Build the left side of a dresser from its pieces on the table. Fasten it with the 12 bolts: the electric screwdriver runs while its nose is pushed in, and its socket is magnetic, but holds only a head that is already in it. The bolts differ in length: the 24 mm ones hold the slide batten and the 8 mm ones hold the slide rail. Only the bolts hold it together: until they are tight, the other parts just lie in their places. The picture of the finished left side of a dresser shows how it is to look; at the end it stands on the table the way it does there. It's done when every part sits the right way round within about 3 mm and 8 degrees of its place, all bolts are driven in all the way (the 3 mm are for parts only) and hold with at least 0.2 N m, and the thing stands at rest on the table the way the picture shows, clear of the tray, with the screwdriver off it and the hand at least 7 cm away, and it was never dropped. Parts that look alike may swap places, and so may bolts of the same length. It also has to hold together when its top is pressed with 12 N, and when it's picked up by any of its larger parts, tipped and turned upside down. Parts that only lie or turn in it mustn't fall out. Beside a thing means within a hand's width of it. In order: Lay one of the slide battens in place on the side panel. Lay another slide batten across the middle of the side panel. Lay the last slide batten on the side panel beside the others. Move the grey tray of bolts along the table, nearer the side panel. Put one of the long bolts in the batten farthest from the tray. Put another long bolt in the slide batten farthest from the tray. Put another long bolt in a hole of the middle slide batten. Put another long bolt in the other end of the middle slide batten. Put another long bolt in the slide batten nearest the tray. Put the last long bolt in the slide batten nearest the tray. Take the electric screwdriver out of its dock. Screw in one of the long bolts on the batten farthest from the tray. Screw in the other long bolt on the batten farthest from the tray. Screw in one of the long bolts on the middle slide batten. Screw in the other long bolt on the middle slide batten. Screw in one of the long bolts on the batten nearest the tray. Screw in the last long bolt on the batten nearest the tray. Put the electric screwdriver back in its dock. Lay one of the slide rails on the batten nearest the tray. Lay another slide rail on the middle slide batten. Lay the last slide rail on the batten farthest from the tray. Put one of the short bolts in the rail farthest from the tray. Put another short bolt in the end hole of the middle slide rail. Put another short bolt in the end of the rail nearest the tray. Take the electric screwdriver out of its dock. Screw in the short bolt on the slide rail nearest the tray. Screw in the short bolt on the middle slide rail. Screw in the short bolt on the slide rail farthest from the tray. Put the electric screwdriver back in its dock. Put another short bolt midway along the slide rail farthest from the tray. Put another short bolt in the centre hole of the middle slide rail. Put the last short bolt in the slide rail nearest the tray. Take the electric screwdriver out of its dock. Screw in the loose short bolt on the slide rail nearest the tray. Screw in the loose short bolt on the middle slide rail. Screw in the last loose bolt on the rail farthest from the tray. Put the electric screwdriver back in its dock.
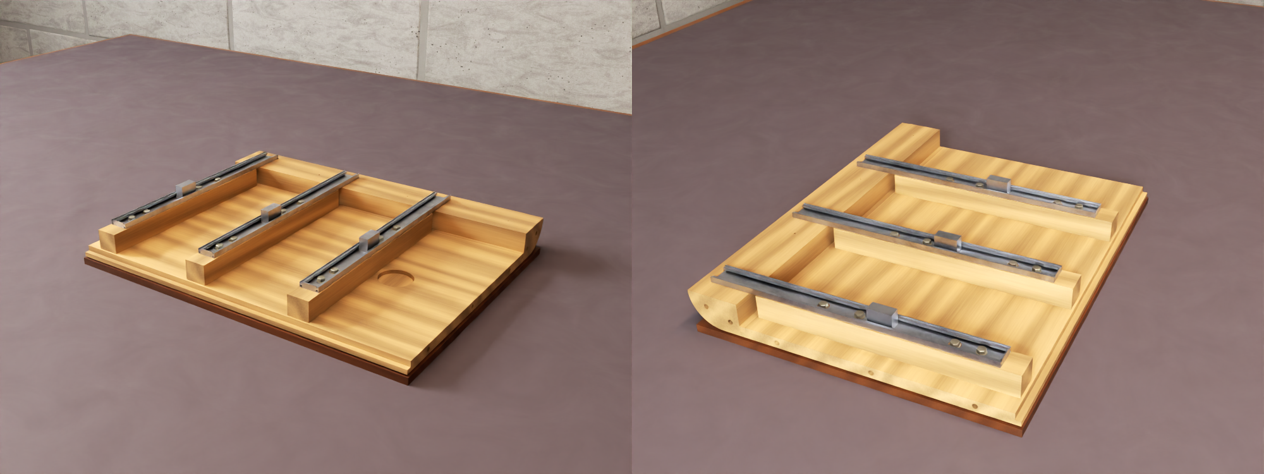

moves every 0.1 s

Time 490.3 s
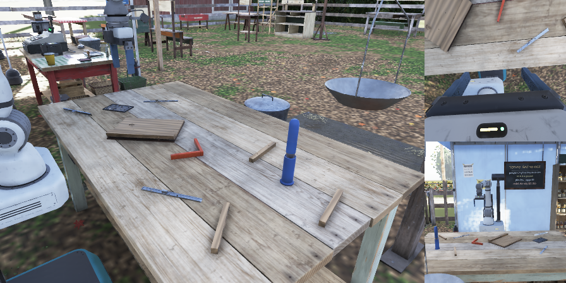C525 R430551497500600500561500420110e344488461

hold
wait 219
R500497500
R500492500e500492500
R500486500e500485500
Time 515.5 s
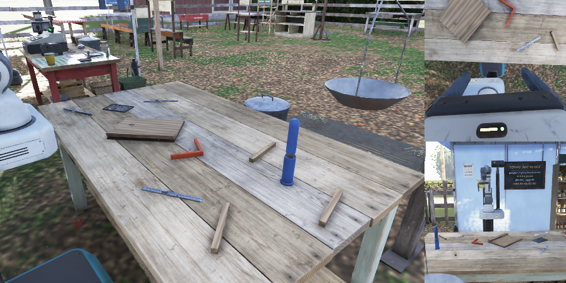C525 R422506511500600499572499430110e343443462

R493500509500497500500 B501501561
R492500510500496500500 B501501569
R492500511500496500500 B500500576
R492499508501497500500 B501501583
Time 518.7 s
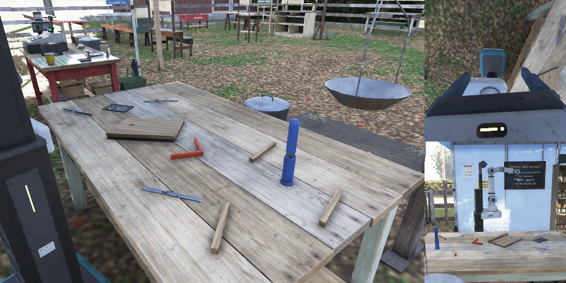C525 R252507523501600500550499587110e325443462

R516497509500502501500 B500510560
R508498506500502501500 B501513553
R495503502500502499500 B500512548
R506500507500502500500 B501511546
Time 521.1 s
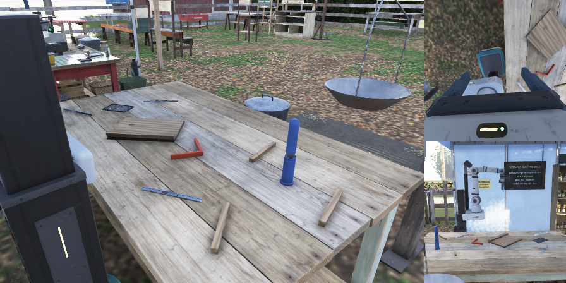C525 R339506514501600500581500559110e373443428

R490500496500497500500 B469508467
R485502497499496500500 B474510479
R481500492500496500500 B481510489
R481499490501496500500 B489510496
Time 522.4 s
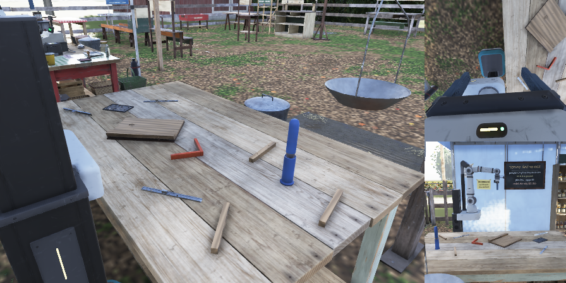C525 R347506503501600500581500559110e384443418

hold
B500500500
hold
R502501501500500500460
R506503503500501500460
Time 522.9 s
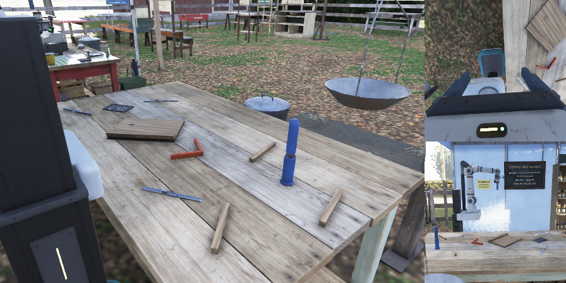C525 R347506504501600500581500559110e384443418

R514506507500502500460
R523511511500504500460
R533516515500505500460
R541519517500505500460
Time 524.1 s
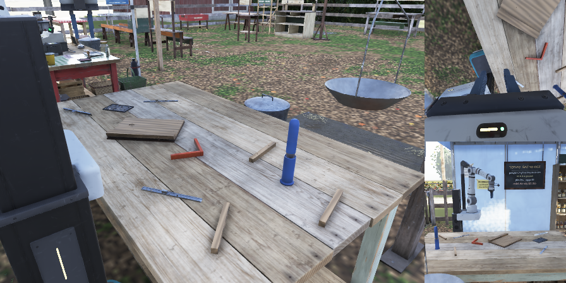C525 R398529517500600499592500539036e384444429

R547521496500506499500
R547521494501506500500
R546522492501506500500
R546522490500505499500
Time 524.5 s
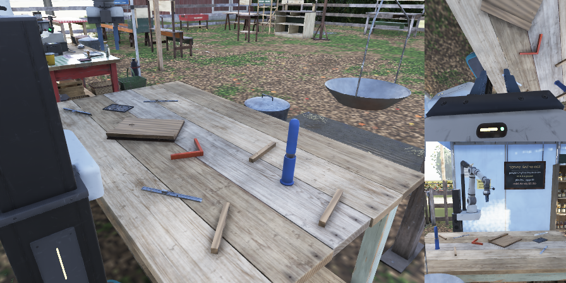C525 R418539514499600500595501531036e388444434

R545523489500505499500
R545524487500506499500
R544524484500506499500
R542525482500505499500
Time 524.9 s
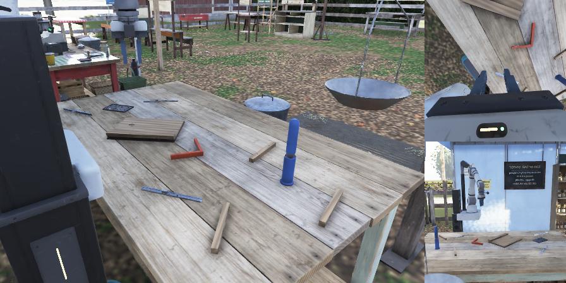C525 R435548509499600500597501524036e395446439

R540525480500505499500
R540525477500505499500
R540525475500505499500
R539526475500505499500
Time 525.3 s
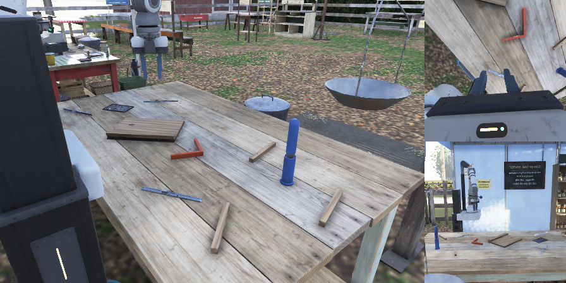C525 R454560499499600500599501516036e403448442

R537527475499505499500
R536526473499505499500
R535525471500505499500
R534526470500505500500
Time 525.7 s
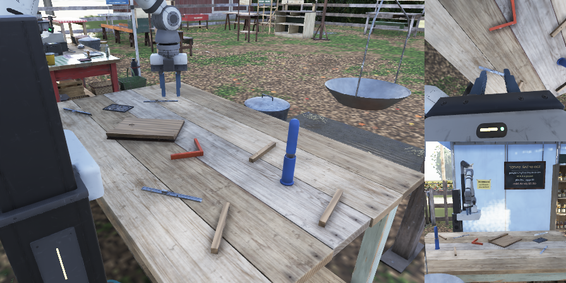C525 R470571487500600500600500508036e415452444

R532527469500505500500
R529527467500505499500
R527527464500504499500
R526527463499504499500
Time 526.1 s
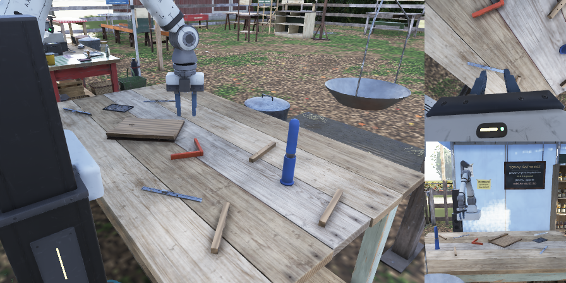C525 R481582475499600500600501502036e427456443

R526528463499505499500
R524528464500505499500
R522527463500504500500
R520527461500504500500
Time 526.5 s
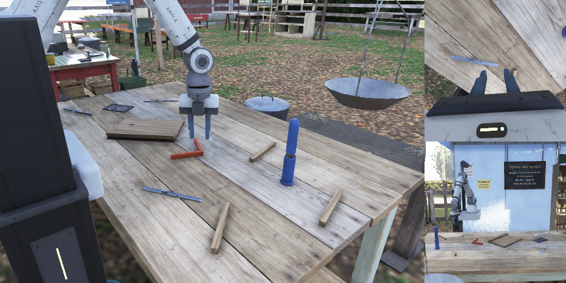C525 R493596457499600500600501494036e440463439

R518528459499505499500
R517527458499505499500
R515527458500504500500
R514528457500504500500
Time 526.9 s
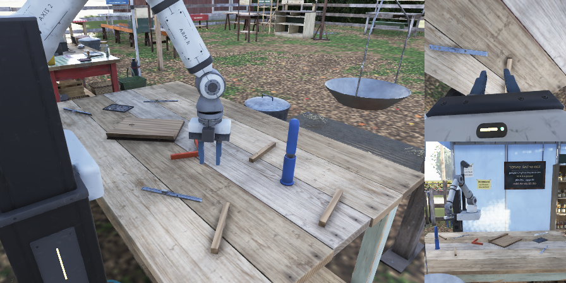C525 R500608439499600501599501487036e451471431

R512528457499505499500
R511527457499504499500
R508525460500504500500
R507522464500504500500
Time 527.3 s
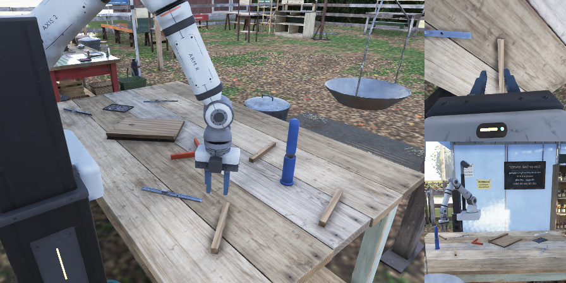C525 R505620420499600501598501481036e460480420

R505517471
R504511481499501499500
R502506490
R500503496500501500500
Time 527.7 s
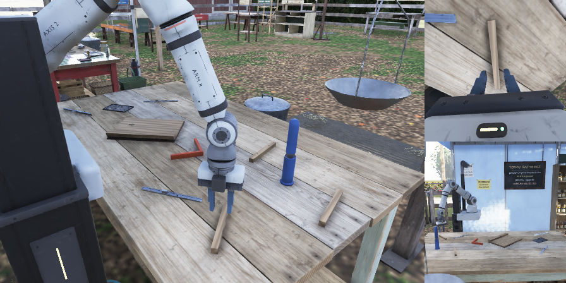C525 R507625411500600500598500479036e464484414

hold
hold
R500499501
hold
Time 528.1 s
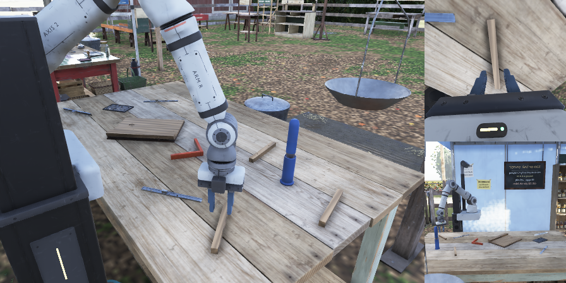C525 R507625411500600500598500478036e464484414

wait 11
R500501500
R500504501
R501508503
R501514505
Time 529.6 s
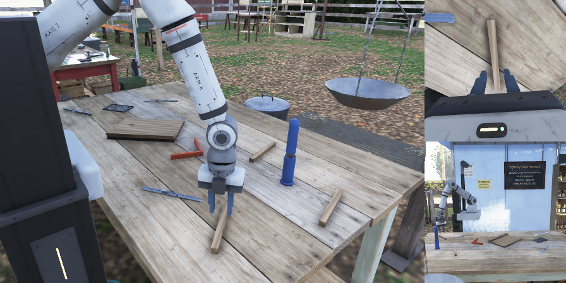C525 R507627411500600500598500478036e465486414

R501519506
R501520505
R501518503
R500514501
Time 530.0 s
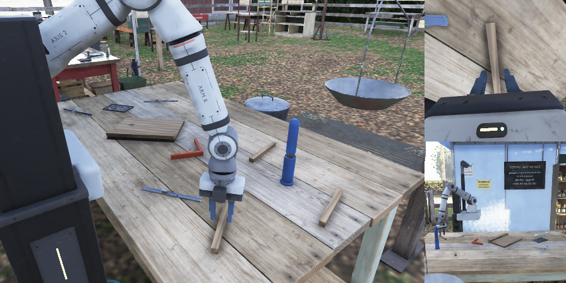C525 R508635413500600500598501478036e469492415

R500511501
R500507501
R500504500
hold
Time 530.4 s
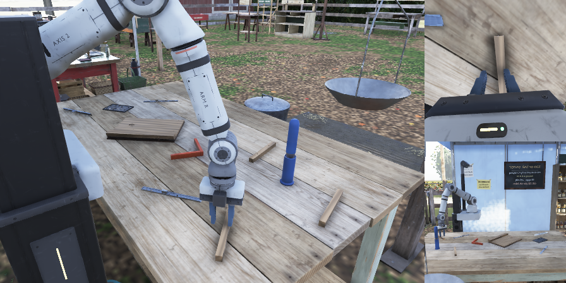C525 R508638414500600500598500478035e470494416

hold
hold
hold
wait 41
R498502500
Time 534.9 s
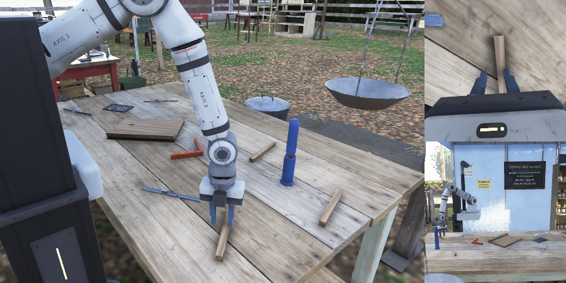C525 R508638414501600500598499478035e470494416

R498498500
R499493499
R500487499
R502481497
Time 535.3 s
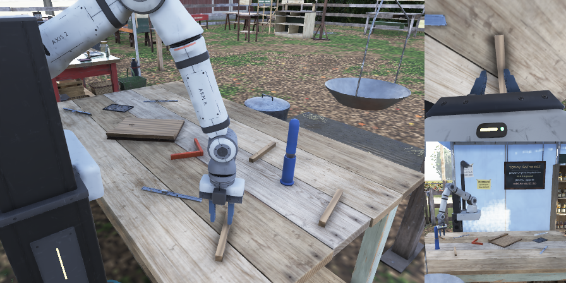C525 R508635413500600500598500478036e469492415

R504478495
R505479494
R505482494
R505487494499500500500
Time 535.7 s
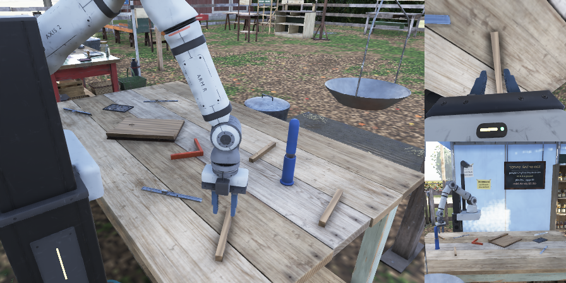C525 R510626411500600500598500478036e465486414

R504493495
R502497498
hold
hold
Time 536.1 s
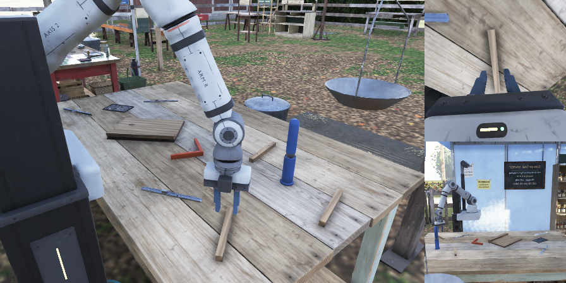C525 R511624410500600500598500478036e464485414

hold
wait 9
R500502499
R499505499
R499511498
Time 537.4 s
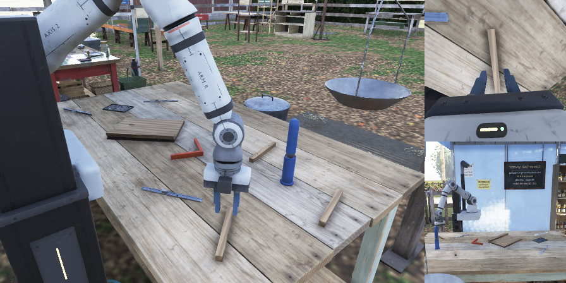C525 R511625409500600500598500478036e465486413

R499517496
R499521495
R499521496
R499518498
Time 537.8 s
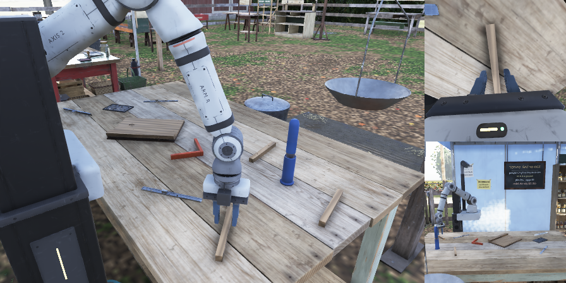C525 R510634408500600500598500478036e469492412

R499514499
R500510500
R500506500
R500503501
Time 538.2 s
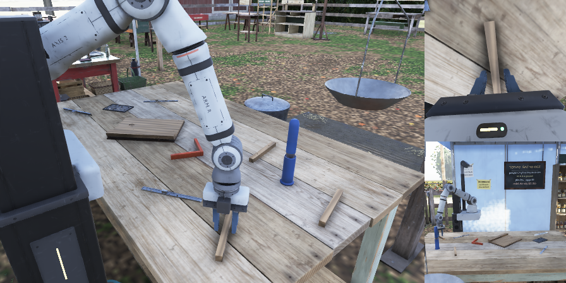C525 R510638407500600500598500478036e471495412

hold
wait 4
R500500500500500500464
hold
hold
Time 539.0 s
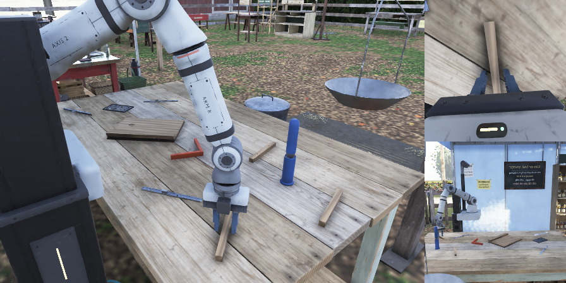C525 R510639408500600500598500478031e471496412

hold
hold
hold
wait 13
R499498500
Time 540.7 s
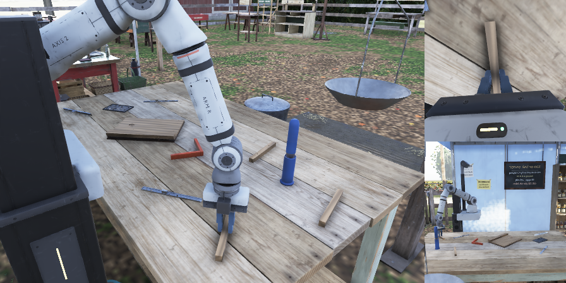C525 R510639408500600500598500478017e471496412

R499496500
R500493500500499502500
R500491501500497505500
R500489501500495508500
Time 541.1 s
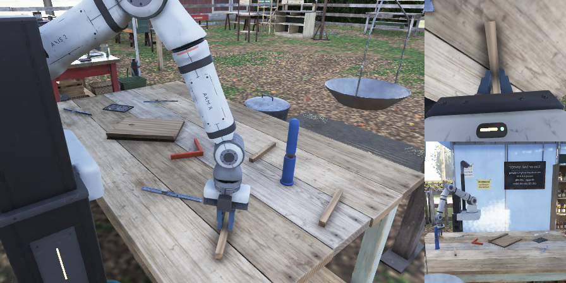C525 R510636408496600500598503480017e470494412

R500489501500494511500
R499491501499493514500
R499493500499492516500
R500494500499491517500
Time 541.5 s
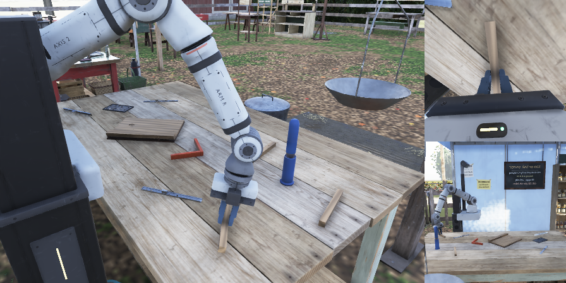C525 R510632408480598498597519489017e472497413

R499496500500491517500
R500499500500491517500
R500501500499491517500
R500503501499491517500
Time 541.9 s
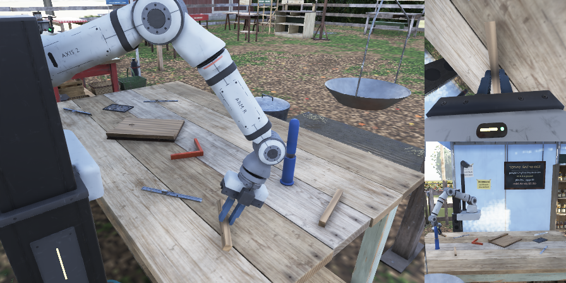C525 R510631408456590493590544501017e477508415

R500504500499491516500
R500507500499491516500
R500508500499491517500
R500509500499492516500
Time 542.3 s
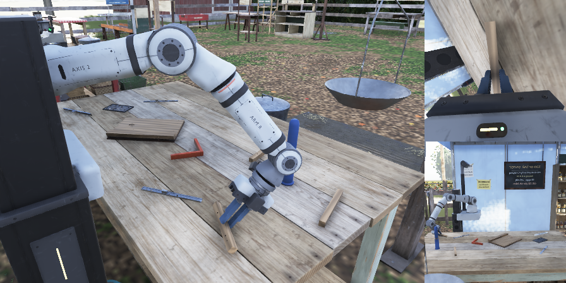C525 R510634408435574483573567513017e482525419

R500509500500493514500
R500507500500494511500
R500505500499496507500
R500503500500498504500
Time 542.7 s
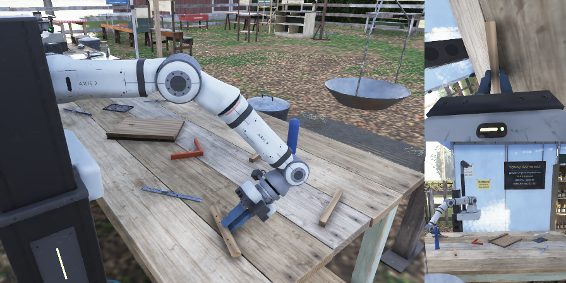C525 R510637408425562477560578518017e483540421

hold
R500500500500500500500
R500499500
hold
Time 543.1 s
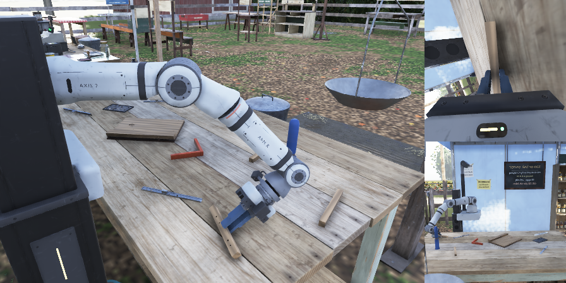C525 R510637408424561477558579519017e483541421

hold
R500500500
R500501500
R500502500
R500502499
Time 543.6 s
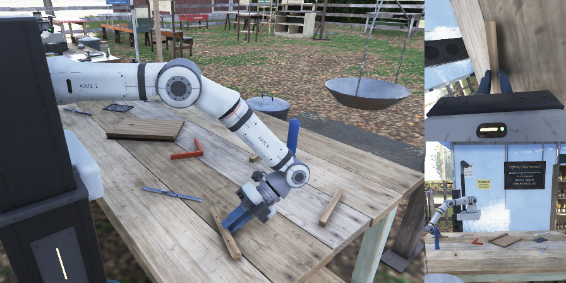C525 R510637408424561477558579519017e483541421

R499503499
R499503500
R500503501
R500503501
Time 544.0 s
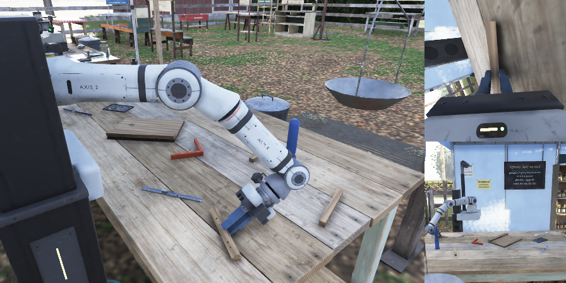C525 R510638407424561476558579518017e483543421

R500500500500500500500
hold
hold
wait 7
R500501500
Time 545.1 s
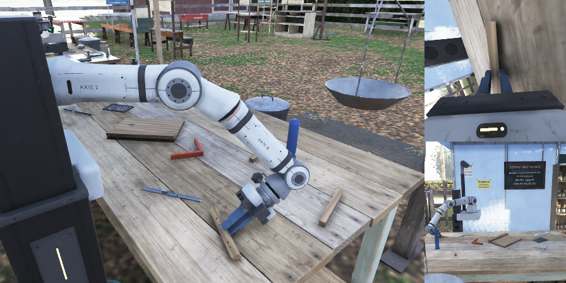C525 R510638407424561476558579518016e483543421

hold
R500501500500500499514
R500501500500500499505
hold
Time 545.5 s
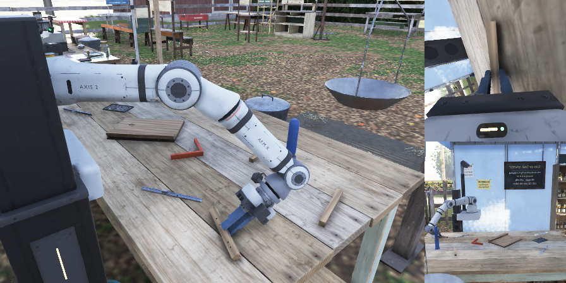C525 R510638407424561476558579518020e483543421

hold
hold
hold
hold
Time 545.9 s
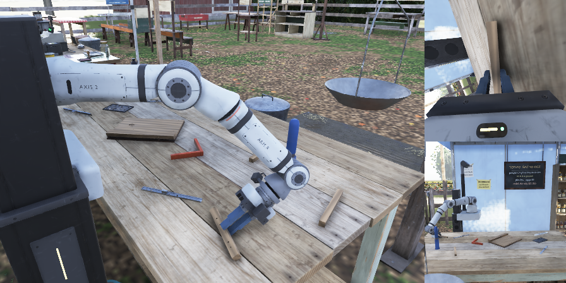C525 R510638407424561476558579518020e483543421

hold
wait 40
R502501501
R505500502
R508498503
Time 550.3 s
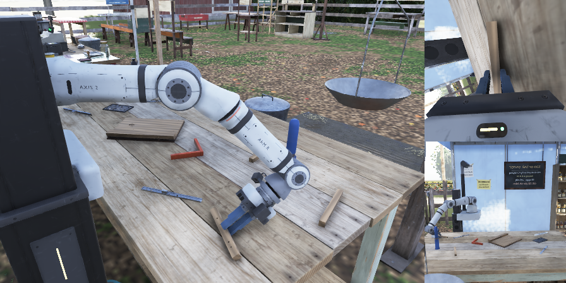C525 R511638408424561476558579518021e483543421

R510495504
R510489503500501500500
R508486502499503500514
R504487502497507499500
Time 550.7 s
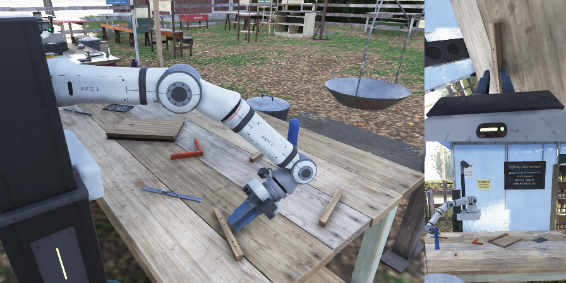C525 R515634409424561478559579517021e483545421

R501489502495510498500
R499492501494513498500
R498496502493516498500
R498498502492517498500
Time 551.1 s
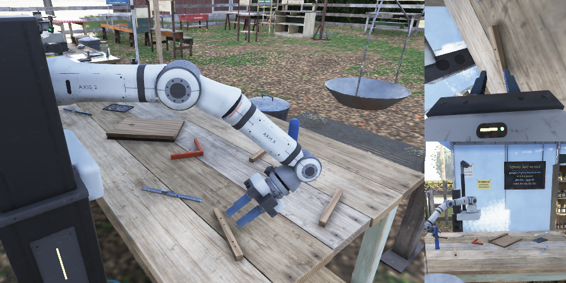C525 R515631410423562487563578498035e483542419

R498497502492516498500
R498497501493516498500
R498498501493517498500
R499498501492517497500
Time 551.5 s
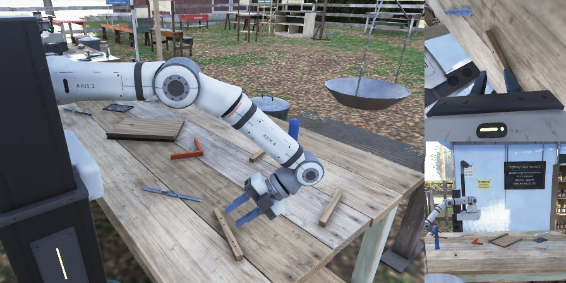C525 R514630410423564499562574474035e483539415

R498498501492516497500
R498498502493516498500
R499498502493516498500
R499499502492516497500
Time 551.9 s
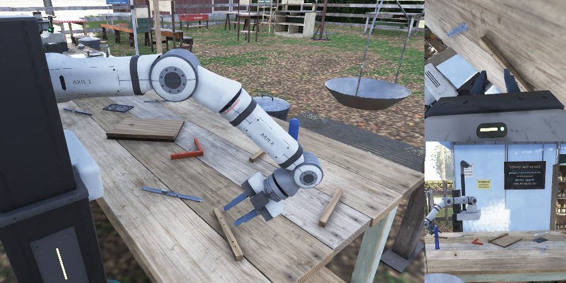C525 R513630411426567509555568451035e483534412

R498498501492517497500
R498498501493517498500
R499498501493516498500
R499499501492516497500
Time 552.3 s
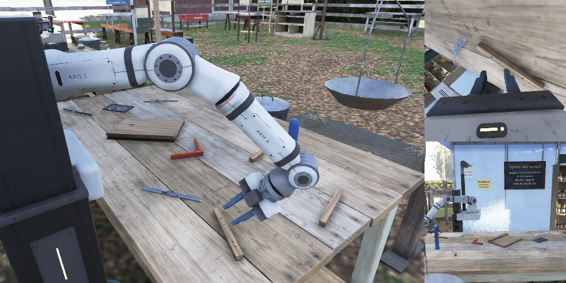C525 R513629411432571519543559431035e482527409

R499499500492516497500
R499499500493516498500
R500498500493516498500
R499499501492517497500
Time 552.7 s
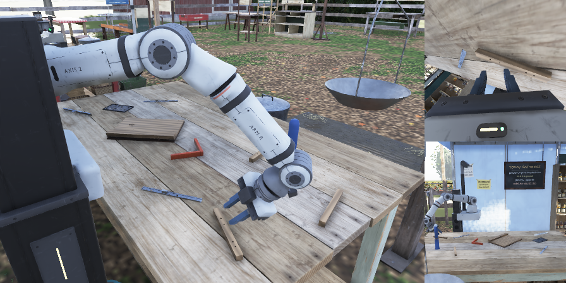C525 R512629411441576526526549417035e480521406

R499499500492517497500
R500499499493516498500
R500499499493516498500
R500499500492516497500
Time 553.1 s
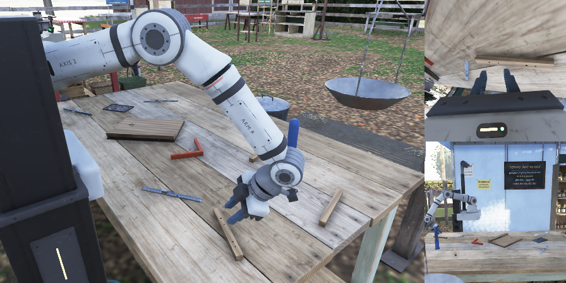C525 R512628411451581530505538408035e478514404

R499498500492516497500
R499498500492516498500
R500499500492517498500
R500500499493517497500
